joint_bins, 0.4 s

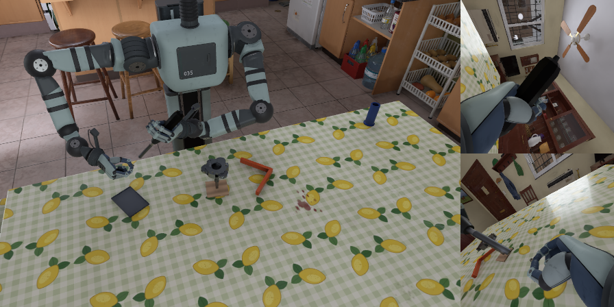R joints 150 76 -39 110 -40 -31 -19, 356 -304 87, 2 97 -25, 97 -8 -25, 0, tips 15 34 89, 16 45 91, 5 38 53, -8 36 47. L joints 55 0 70 96 -65 10 -23, 378 -215 273, -10 -74 66, -98 18 6, 0, tips 12 -47 98, 18 -44 104, 3 -42 103, -11 -42 103. Torso joints 683. Base. Camera 1211 -264 882, -69 25 -68, 34 94 1

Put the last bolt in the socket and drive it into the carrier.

126 145 118 127 95 132 92 0 128 128 128 128 128 128 128 128 128 128 128 128 128 128 128 128 128 128 128 0 128 128 128 128 128 128 128 128 128 128 128 128 128 128 128 128
